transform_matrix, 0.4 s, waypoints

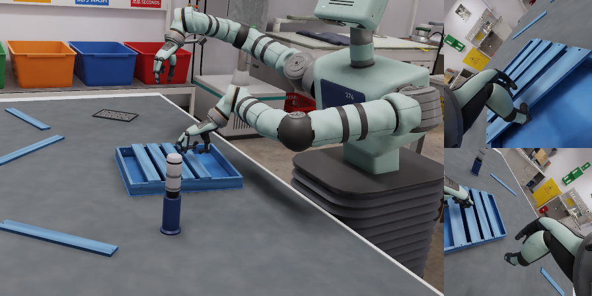R 535 -381 227, 1 0 -100, 91 42 1, 22, tips 13 15 104, 12 63 106, 5 37 62. L 517 -177 54, 7 -4 -100, -99 15 -8, 22, tips 14 -15 91, 14 -63 92, 5 -37 61. Base. Camera 1092 1013 567, -46 -82 -35, -88 46 9
right matrix: -0.423 0.906 0.006 0.535 0.906 0.423 0.001 -0.381 -0.001 0.006 -1.000 0.227; gripper: 0.022; thumb: 0.013 0.015 0.104; index: 0.012 0.063 0.106; middle: 0.005 0.037 0.062
left matrix: -0.150 -0.986 0.072 0.517 -0.988 0.147 -0.035 -0.177 0.024 -0.076 -0.997 0.054; gripper: 0.022; thumb: 0.014 -0.015 0.091; index: 0.014 -0.063 0.092; middle: 0.005 -0.037 0.061
base: 0.000 0.000 0.000

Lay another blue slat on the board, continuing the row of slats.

right matrix: -0.423 0.906 0.006 0.535 0.906 0.423 0.001 -0.381 -0.002 0.005 -1.000 0.227; index: 0.012 0.064 0.106
left matrix: -0.149 -0.986 0.070 0.517 -0.989 0.147 -0.034 -0.178 0.023 -0.075 -0.997 0.059; thumb: 0.013 -0.015 0.091; middle: 0.005 -0.037 0.062
